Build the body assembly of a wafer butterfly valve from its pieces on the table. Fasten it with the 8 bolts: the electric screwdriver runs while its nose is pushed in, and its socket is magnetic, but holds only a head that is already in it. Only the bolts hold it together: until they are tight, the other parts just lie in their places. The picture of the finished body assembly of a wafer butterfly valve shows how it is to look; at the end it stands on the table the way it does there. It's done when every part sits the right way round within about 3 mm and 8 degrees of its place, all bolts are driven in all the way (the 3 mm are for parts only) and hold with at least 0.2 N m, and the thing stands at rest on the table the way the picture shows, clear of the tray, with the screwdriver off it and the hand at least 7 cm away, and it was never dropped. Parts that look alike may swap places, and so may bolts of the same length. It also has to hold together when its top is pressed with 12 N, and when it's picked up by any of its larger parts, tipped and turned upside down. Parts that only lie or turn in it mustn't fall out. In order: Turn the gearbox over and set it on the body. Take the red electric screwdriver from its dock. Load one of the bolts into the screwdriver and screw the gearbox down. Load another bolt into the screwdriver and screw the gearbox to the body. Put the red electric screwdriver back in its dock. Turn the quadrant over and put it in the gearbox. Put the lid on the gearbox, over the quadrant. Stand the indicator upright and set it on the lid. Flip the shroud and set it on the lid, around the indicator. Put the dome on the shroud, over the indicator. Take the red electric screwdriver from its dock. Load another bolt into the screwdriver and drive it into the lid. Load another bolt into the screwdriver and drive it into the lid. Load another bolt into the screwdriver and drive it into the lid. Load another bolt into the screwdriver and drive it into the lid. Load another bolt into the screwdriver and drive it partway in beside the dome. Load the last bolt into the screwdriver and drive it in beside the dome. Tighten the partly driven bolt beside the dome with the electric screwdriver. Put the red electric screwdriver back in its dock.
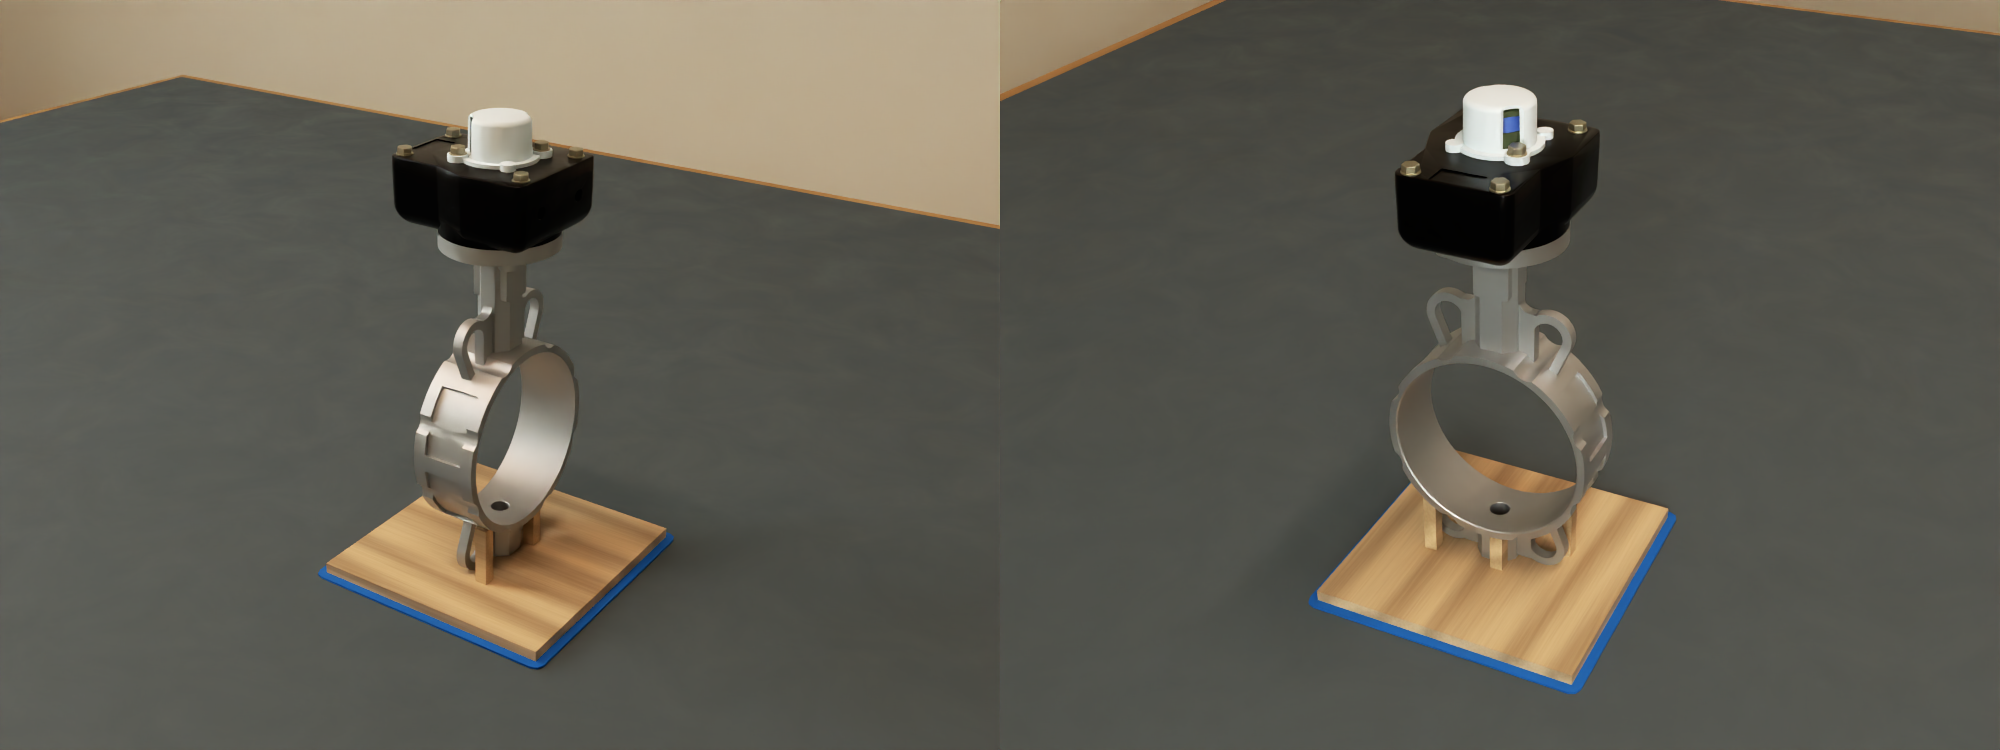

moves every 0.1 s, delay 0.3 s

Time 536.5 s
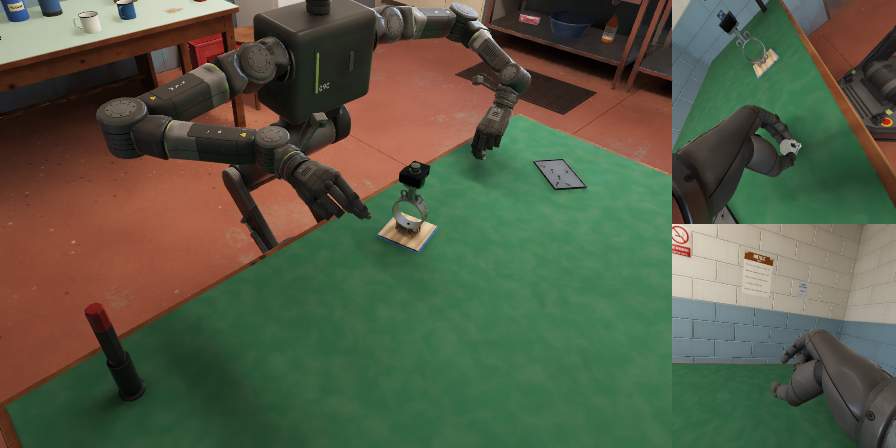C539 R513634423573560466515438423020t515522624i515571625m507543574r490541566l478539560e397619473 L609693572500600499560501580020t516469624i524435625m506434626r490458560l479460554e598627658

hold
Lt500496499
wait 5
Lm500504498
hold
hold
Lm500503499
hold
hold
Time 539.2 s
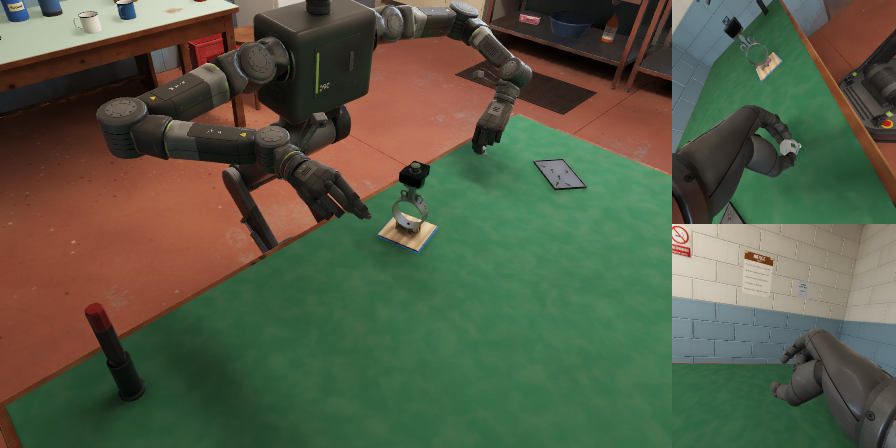C539 R513634423573560466515438423020t515522624i515571625m507543574r490541566l478539560e397619473 L608687570500600499560501580020t516470624i524435625m506434625r490458560l479460554e598626659

L470477462499506500500
L470478462499507500500
L470477463499507500500
L470477463499507499500
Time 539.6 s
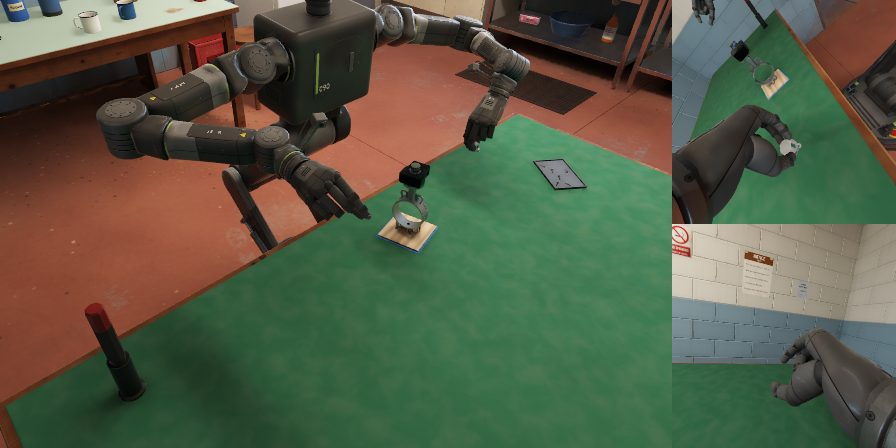C539 R513634423573560466515438423020t515522624i515571625m507543574r490541566l478539560e397620473 L599678559500600498565501576020t516470624i524435625m506434625r490458560l479460554e602633651

L470477463499507499500
L469477462499508500500
L469477462499508500500
L470477462499507500500
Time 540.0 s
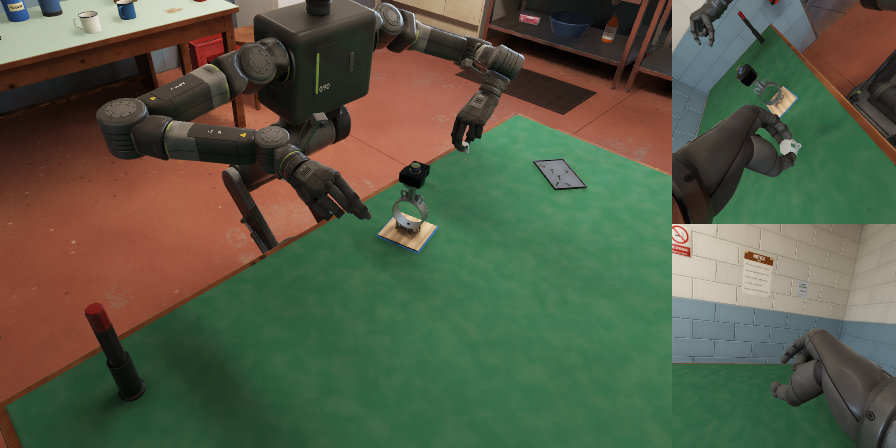C539 R513634423573560466515438423020t515522624i515571625m507543574r490541566l478539560e397620473 L587669544501600497572502569020t516470624i524435625m506434625r490458560l479460554e606643633

L469477462498507500500
L470477463498507500500
L469477463498507499500
L469477463499507499500
